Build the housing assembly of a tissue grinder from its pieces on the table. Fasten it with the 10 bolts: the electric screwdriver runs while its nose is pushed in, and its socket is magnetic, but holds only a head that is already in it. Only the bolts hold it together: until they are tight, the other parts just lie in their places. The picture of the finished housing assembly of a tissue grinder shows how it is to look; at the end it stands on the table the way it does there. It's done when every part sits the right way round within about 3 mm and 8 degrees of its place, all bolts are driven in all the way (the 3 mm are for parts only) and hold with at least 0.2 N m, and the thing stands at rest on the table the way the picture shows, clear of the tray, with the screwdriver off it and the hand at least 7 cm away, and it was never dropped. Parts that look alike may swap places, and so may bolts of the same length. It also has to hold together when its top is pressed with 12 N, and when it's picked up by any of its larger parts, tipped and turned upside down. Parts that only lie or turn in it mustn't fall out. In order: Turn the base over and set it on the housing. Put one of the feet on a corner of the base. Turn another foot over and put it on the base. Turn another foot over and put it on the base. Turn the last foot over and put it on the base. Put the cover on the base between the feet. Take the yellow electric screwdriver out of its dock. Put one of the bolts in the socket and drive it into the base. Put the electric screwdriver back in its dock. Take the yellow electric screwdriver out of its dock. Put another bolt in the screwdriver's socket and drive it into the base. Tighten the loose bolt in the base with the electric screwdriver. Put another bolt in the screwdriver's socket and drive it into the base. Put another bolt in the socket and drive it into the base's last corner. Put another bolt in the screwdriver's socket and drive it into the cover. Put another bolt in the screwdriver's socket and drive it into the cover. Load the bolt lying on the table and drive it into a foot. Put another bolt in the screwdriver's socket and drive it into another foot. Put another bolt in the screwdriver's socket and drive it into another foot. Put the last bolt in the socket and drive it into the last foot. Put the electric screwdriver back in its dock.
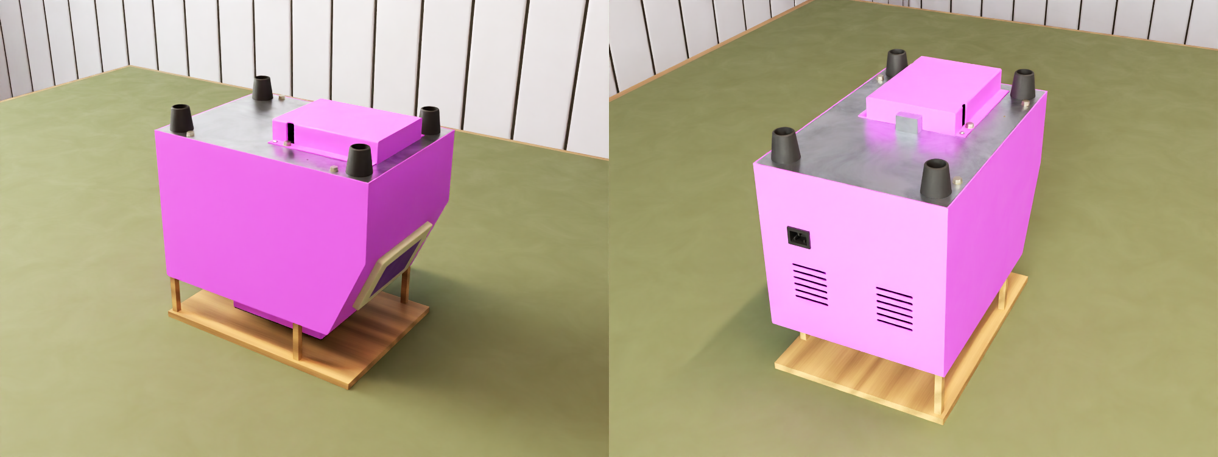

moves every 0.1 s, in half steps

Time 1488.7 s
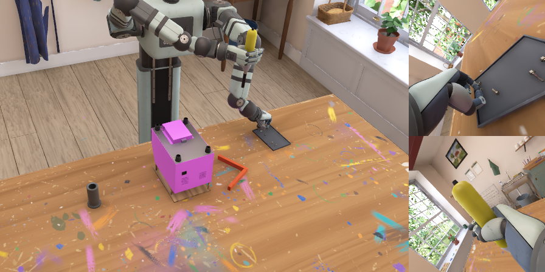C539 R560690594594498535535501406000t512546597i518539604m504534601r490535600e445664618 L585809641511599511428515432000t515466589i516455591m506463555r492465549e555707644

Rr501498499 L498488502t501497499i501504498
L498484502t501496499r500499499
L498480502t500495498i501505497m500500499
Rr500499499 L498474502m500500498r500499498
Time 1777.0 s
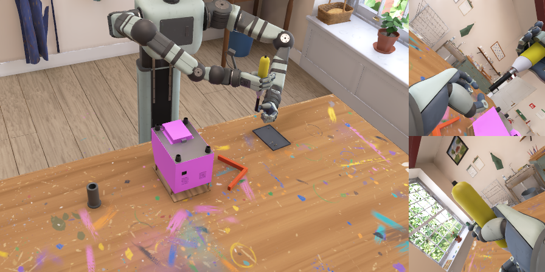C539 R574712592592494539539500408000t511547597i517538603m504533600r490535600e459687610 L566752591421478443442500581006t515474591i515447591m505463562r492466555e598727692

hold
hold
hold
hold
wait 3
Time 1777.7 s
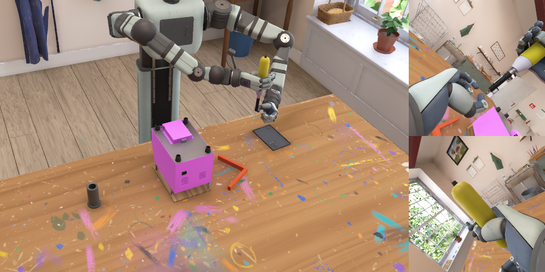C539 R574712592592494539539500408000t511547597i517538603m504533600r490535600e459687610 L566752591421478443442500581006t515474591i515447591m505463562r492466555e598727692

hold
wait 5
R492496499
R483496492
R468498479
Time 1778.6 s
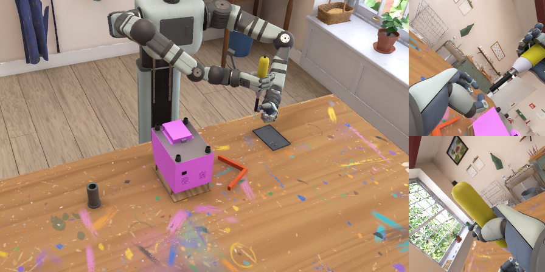C539 R572712591592494539539500408000t511547597i517538603m504533600r490535600e458686610 L566752591421478443442500581006t515474591i515447591m505463562r492466555e598727692

R453498471
R439498460500502502500 L496496500
R432498451 L494494499502500498500
R430500449 L487488493
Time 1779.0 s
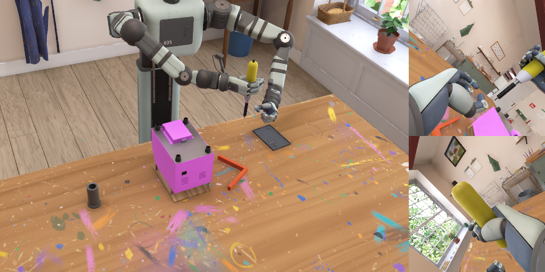C539 R561712582592495538538501408000t511547597i517538603m504533600r490535600e449686607 L566752590421479443442500581006t515474591i515447591m505463562r492466555e598727692

R428498449500500500500 L480478484504502496500
R426500448 L469466471505504491500
R426498448500500502500 L456452463507504487500
R428500449 L447446457508504485500
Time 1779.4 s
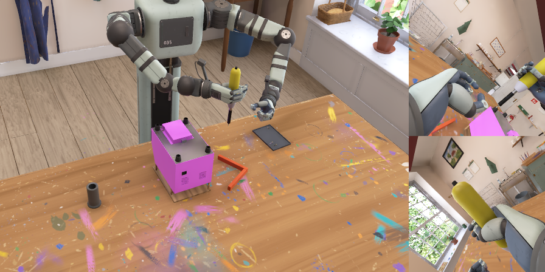C539 R548713572592494538538501407000t511547597i517538603m504533600r490535600e438686604 L561747585419484444443500582006t515474591i515447591m505463562r492466555e598721689

R426500448500502500500 L445442454510504485500
R426502450 L445442454510504485500
R428500449500500502500 L447442453510504485500
R430500449500500502500 L447442453510504485500
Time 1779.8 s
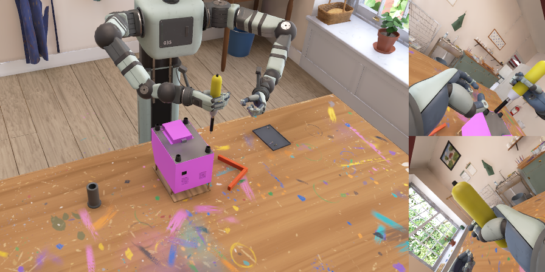C539 R531714559593495537537502407000t511547597i517538603m504533600r490535600e429689603 L549734574416499446446500584006t515474591i515447591m505463562r492466555e595710681

R428502449 L445440454508504485500
R428502449502502500500 L445442454508504485500
R430498449 L445440454508504485500e465454455
R430498449500502502500 L447440453510504485500
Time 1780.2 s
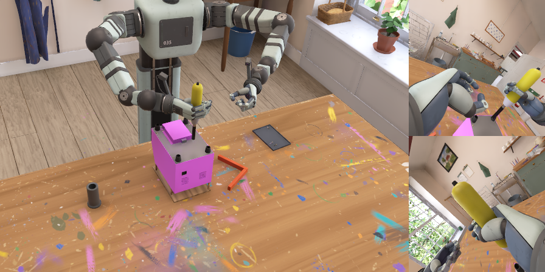C539 R516715547593494536536503407000t511547597i517538603m504533600r490535600e421693602 L537722563415512449449500586006t515474591i515447591m505463562r492466555e589699672

R430498449 L447440455510504483500
R437500455 L447440455508504483500
R444504462 L449442455508504485500
R457508472t505517490 L453448459507504487500
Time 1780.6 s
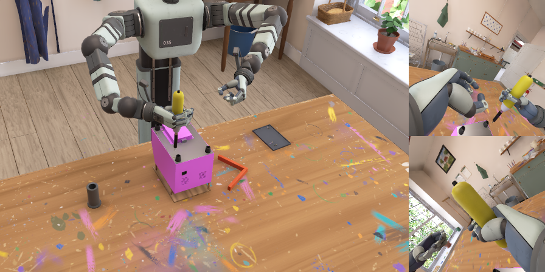C539 R502716536593495536536503407000t511547597i517538603m504533600r490535600e418700601 L525710552415525454452500588006t515474591i515447591m505463562r492466555e578688663

R472510483500502502500 L458452464507502487500
R487508495 L469462475505502489500
R496506502500500500500 L480474486
R503502506 L491486495502500498500
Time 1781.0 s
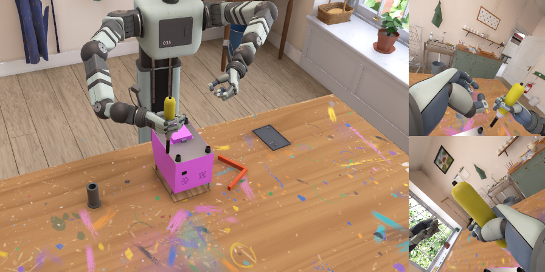C539 R497718533594494535535504406000t511546597i517538603m504533600r490535600e418705601 L518703546416533456454500589006t515474591i515447591m505463562r492466555e568683658

hold
hold
hold
hold
hold
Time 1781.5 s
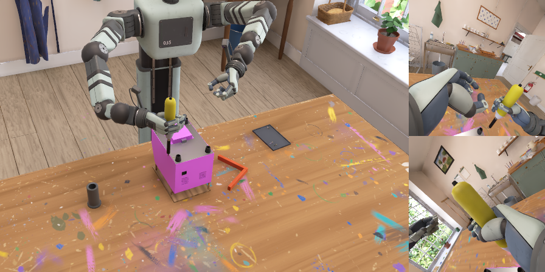C539 R498719533593494535535504407000t511546597i517538603m504533600r490535600e418705601 L518702545417534456453499589006t515474591i515447591m505463562r492466555e567682657

R501496506t505517489
Li500500501
Lt500502503i499497505
Lt500511510i498486512
Lt500524513i498473512
Lt500531509i499470506
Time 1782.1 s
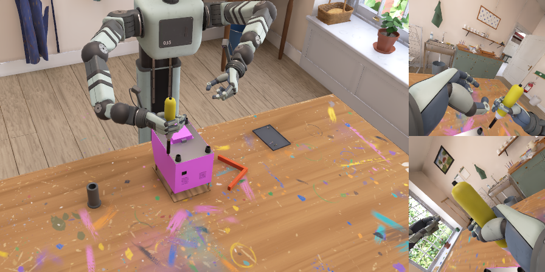C539 R498719533593494535535504407000t512547597i517538603m504533600r490535600e418705601 L518702545417534456453499589025t515485601i513432604m505463562r492466555e567682657

Lt499525503i500481501
Lt498514498i501491498
Li500497499
hold
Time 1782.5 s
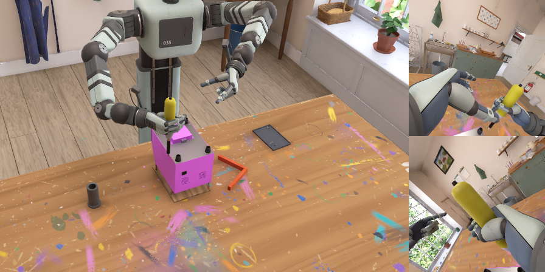C539 R498719533593494535535504407000t512547597i517538603m504533600r490535600e418705601 L518702545417534456453499589060t513510603i513412604m505463562r492466555e567682657

Rt505517490 Lt499501500
hold
hold
hold
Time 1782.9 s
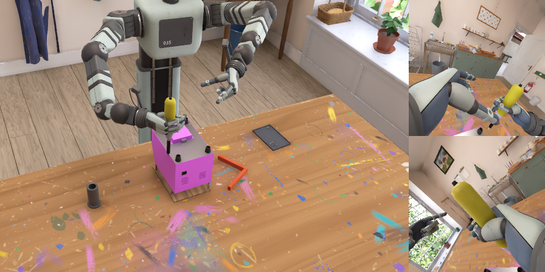C539 R498719533593494535535504407000t511546597i517538603m504533600r490535600e418705601 L518702545417534456453499589061t512511603i513411604m505463562r492466555e567682657

hold
hold
hold
hold
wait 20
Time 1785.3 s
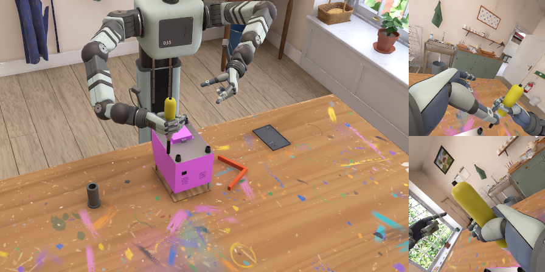C539 R498719533593494535535504407000t511546597i517538603m504533600r490535600e418705601 L518702545417534456453499589061t512511603i513411604m505463562r492466555e567682657

hold
hold
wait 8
Rt505518489
hold
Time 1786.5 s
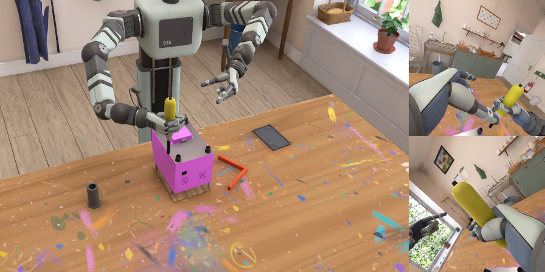C539 R498719533593494535535504407000t511547597i517538603m504533600r490535600e418705601 L518702545417534456453499589061t512511603i513411604m505463562r492466555e567682657

hold
hold
hold
hold
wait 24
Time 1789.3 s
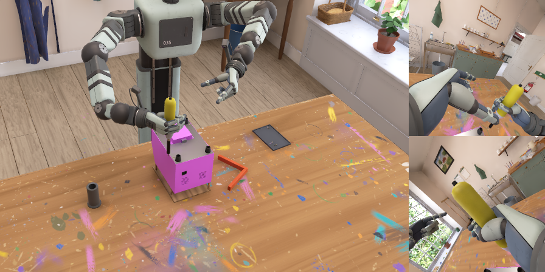C539 R498719533593494535535504407000t511547597i517538603m504533600r490535600e418705601 L518702545417534456453499589061t512511603i513411604m505463562r492466555e567682657

hold
hold
hold
hold
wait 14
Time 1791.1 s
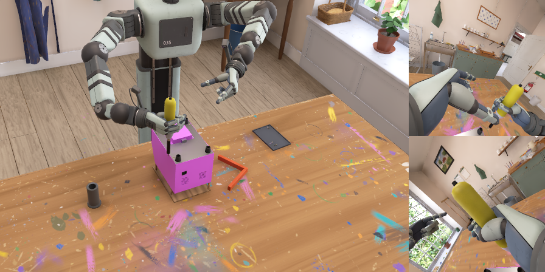C539 R498719533593494535535504407000t511547597i517538603m504533600r490535600e418705601 L518702545417534456453499589061t512511603i513411604m505463562r492466555e567682657

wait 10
Ri498485492
hold
Ri498484491
Rr500499500
hold
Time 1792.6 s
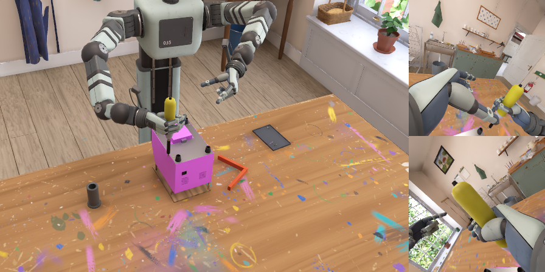C539 R498719533593494535535504407000t511547597i518538603m504533600r490535600e418705601 L518702545417534456453499589061t512511603i513411604m505463562r492466555e567682657

hold
Rr501497499
hold
hold
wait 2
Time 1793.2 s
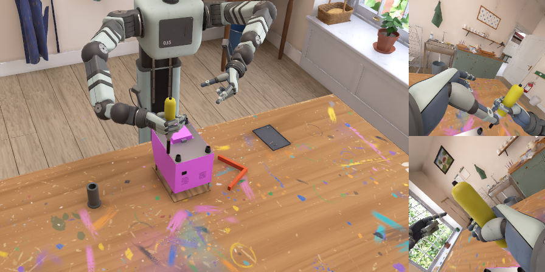C539 R498719533593494535535504407000t511547597i517538603m504533600r490535601e418705601 L518702545417534456453499589061t512511603i513411604m505463562r492466555e567682657

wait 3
R503496506t505517489
R507496507
R513496509
R521496512
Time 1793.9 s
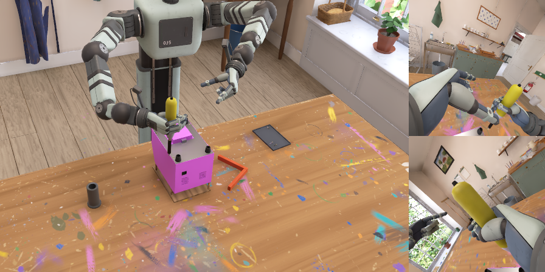C539 R499719533593494535535504407000t512547597i517538603m504533600r490535601e418705601 L518702545417534456453499589061t512511603i513411604m505463562r492466555e567682657

R525496511
R525498511
R526500513
R521502512
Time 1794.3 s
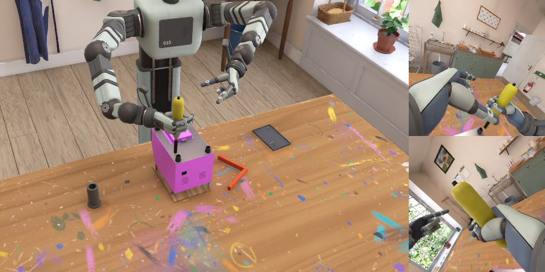C539 R504719535593494535535504407000t512547597i517538603m504533600r490535601e421704600 L518702545417534456453499589061t512511603i513411604m505463562r492466555e567682657

R513506509
R507510505
R503508506
R501504506
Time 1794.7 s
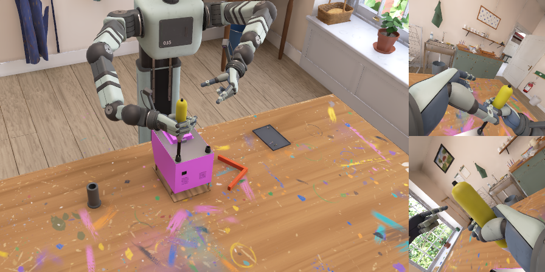C539 R506722535593494535535504407000t512547597i517538603m504533600r490535601e422705600 L518702545417534456453499589061t512511603i513411604m505463562r492466555e567682657

R501502506
R501500506
R501500506
hold
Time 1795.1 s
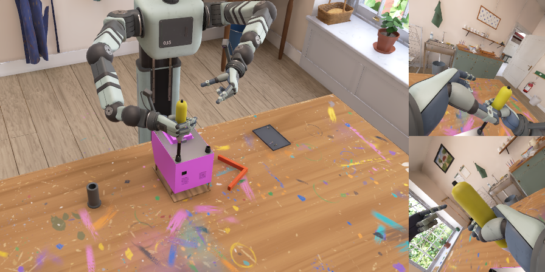C539 R506723536593494535535504407000t512547597i517538603m504533600r490535601e422706600 L518702545417534456453499589061t512511603i513411604m505463562r492466555e567682657

hold
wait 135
R500496504
R502496504
R503498506
